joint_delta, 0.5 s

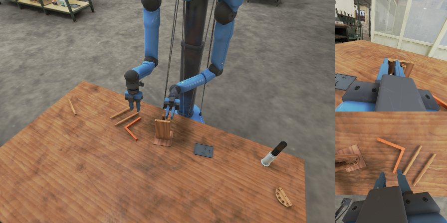R joints -10 9 105 0 -104 1, 515 -137 913, 19 5 -98, 16 -99 -1, 34. L joints -38 -10 96 -91 -54 94, 512 98 955, 96 26 -1, 26 -96 -2, 19. Torso joints 720. Base. Camera 1077 361 1724, -59 -28 -76, -43 90 -1

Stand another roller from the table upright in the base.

L489495507502489497500 B500500500
